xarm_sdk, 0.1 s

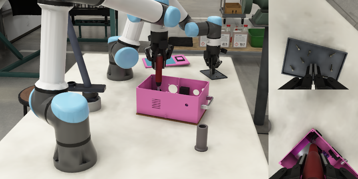R 305 72 197, -1 0 -100, 87 50 -1, 37. L 569 495 28, 1 1 -100, 63 -77 0, 2. Camera 427 -1422 690, -14 91 -38, 99 15 -2
right.set_servo_cartesian([305.3, 72.1, 196.8, -179.7, -0.1, 119.7])
right.set_gripper_position(367)
left.set_servo_cartesian([569.0, 494.5, 28.3, 179.9, -0.9, 39.4])
left.set_gripper_position(18)

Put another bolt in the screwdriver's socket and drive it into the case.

right.set_servo_cartesian([305.5, 72.0, 192.8, -180.0, -0.1, 119.6])
right.set_gripper_position(272)
left.set_servo_cartesian([569.1, 494.5, 27.6, 179.8, -1.0, 39.4])
left.set_gripper_position(1)
